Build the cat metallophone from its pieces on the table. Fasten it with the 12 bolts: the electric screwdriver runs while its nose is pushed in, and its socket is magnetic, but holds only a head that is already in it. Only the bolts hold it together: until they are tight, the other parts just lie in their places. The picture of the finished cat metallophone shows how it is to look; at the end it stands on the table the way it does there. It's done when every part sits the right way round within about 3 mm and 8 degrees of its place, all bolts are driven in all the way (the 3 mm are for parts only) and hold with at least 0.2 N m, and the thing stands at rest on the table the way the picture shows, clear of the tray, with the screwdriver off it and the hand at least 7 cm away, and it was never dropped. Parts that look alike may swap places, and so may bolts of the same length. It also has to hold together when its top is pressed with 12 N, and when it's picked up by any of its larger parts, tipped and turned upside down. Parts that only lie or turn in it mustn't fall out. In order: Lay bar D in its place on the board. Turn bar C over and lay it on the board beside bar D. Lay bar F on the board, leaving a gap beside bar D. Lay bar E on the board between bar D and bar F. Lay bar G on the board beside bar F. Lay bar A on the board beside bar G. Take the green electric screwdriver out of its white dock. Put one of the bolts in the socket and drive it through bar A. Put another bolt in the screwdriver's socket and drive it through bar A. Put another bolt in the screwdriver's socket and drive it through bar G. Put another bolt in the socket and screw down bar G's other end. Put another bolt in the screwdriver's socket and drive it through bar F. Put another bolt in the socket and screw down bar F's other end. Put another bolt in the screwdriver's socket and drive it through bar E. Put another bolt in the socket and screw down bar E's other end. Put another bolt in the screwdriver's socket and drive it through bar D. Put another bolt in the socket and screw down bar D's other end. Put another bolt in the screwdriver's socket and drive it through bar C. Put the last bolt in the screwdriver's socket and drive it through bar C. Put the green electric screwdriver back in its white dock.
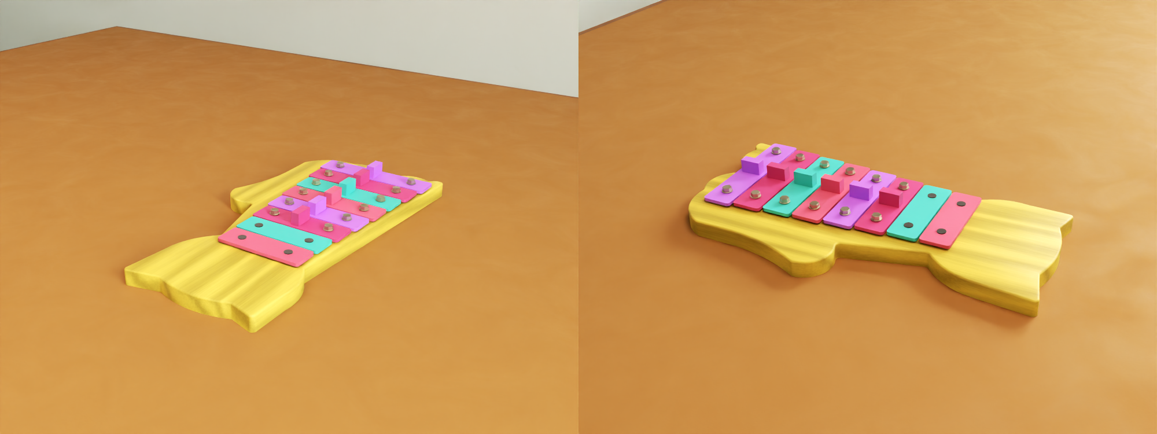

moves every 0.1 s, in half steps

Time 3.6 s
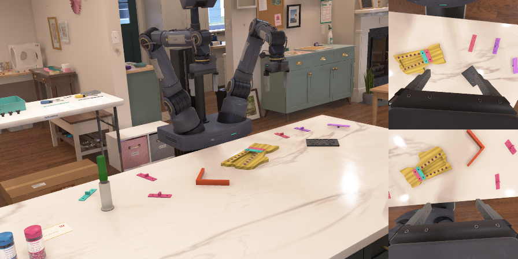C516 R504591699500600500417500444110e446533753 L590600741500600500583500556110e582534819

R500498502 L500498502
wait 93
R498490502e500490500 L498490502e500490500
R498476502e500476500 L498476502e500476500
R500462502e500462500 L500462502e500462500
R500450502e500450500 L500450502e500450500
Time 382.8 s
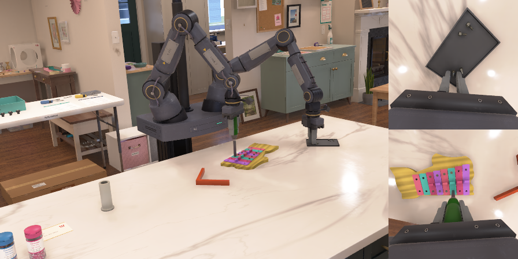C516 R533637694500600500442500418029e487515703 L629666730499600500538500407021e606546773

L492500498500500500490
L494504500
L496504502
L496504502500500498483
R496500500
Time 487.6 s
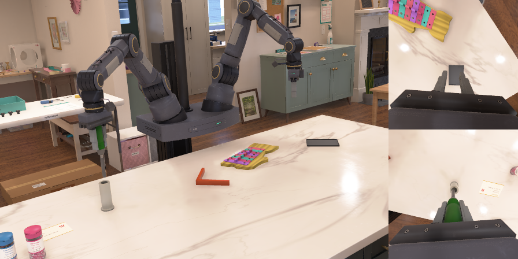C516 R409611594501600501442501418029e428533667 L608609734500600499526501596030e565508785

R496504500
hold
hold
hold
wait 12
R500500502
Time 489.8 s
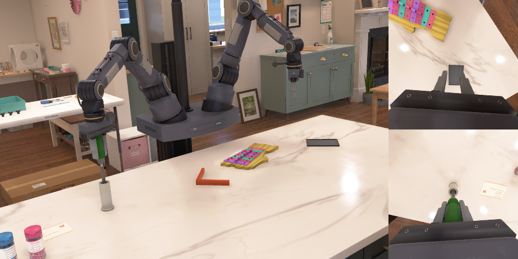C516 R409621594500600501442501418029e428535665 L609609734500600499526501596030e565508785

R500556504
R500556502
R500552502
R498542502
R498530502
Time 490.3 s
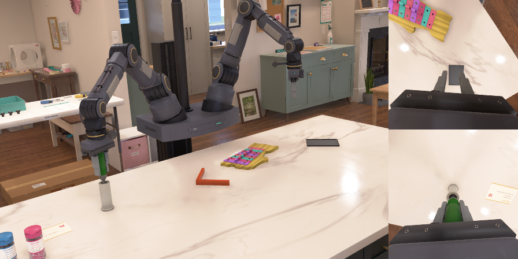C516 R408635594500600501442501418029e427541662 L609609734500600499526501596030e565508785

R500520502
R502516504
R500514504
R500508502
R500504502
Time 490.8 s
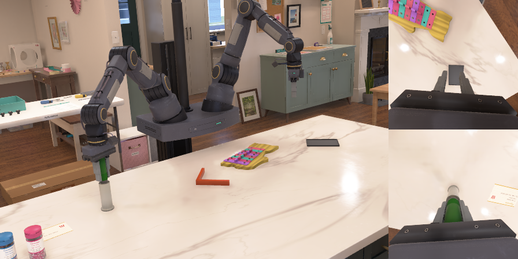C516 R409639594501600501442501418029e427543660 L609609734500600499526501597030e565508785

hold
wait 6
R498502502500500500527
hold
hold
hold
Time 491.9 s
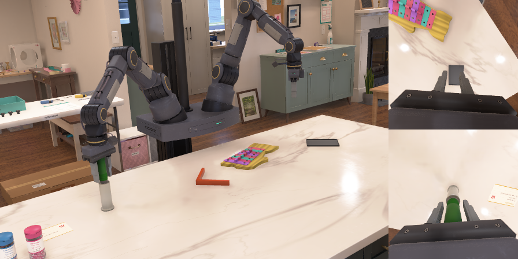C516 R409640594501600501442501418054e427543660 L609609734500600499526501596030e565508785

hold
hold
R500498504
R500488504
R502470502
R502448502
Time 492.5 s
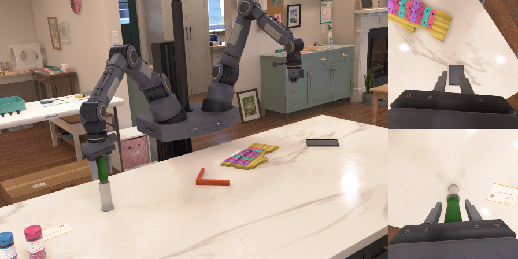C516 R409635594501600501442501418056e427542661 L608609734500600499526501596030e565508785

R502430502
R502418504
R502412504
R500420502
R498436500
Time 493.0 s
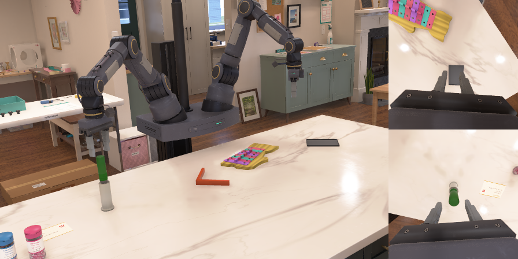C516 R409614594500600500442501418056e428534667 L609609734500600499526501596030e565508785

R500456500
R502472500
hold
R500496502
hold
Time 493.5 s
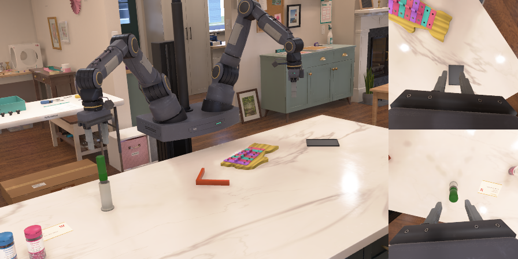C516 R409609594500600501442501418056e428532668 L609609734500600499526501596030e565508785

hold
hold
hold
hold
hold
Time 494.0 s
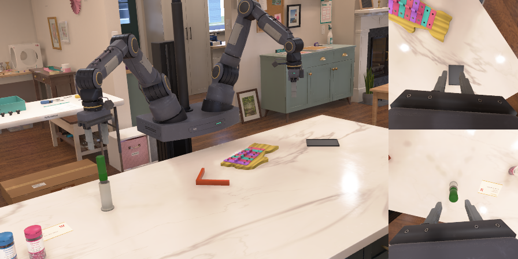C516 R409609594501600501442501418056e428532668 L609609734500600499526501596030e565508785

done
